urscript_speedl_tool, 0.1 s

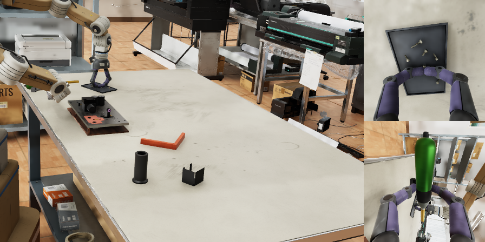R -508 605 2087, -40 16 90, -8 -99 13, 27, tips 0 -23 146, 0 20 145. L -334 697 2396, -1 100 0, 68 1 73, 0, tips 0 7 128, 0 -7 129. Base. Camera 1457, 3 33 94, 100 -8 0

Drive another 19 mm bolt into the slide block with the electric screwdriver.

speedl(in_tool([0.000, 0.000, 0.000, 0.00, 0.00, 0.00]), a=5) # right
rq_move(231) # right
set_thumb([0.000, 0.000, 0.000]) # right
set_index([0.000, 0.000, 0.000]) # right
speedl(in_tool([-0.001, -0.002, -0.008, 0.00, 0.00, 0.00]), a=5) # left
rq_move(255) # left
set_thumb([0.000, 0.000, 0.000]) # left
set_index([0.000, 0.000, 0.000]) # left
set_base([0.000, 0.000, 0.00])
